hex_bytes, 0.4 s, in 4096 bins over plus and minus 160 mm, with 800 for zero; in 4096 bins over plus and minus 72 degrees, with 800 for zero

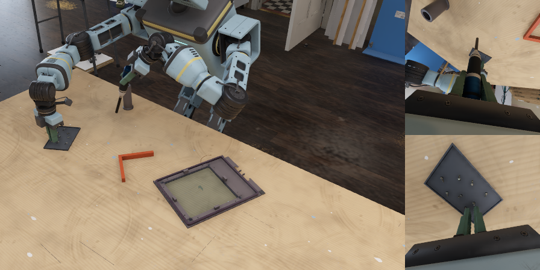R -540 958 1249, 0 100 0, 80 0 -61, 8. L -259 723 1314, -68 73 9, 7 18 -98, 30. Base. Camera 989, 2 59 80, 100 -4 0

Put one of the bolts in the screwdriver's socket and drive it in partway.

80380C81B800800800EAB8038027FB800800800FFC800800800
